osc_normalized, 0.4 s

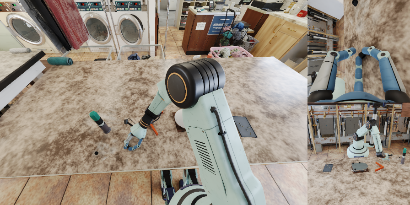R 231 348 22, -55 61 -57, 38 -43 -82, 19, tips 0 -16 147, 16 9 147, -16 9 147. Base. Camera 57 207 639, 62 -3 -78, -4 -100 0

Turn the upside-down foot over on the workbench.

[0.000, 0.000, 0.000, 0.000, 0.000, 0.000, 0.82, 0.000, 0.039, 0.000, 0.007, 0.006, -0.004, -0.008, 0.007, -0.003, 0.000, 0.000, 0.000]
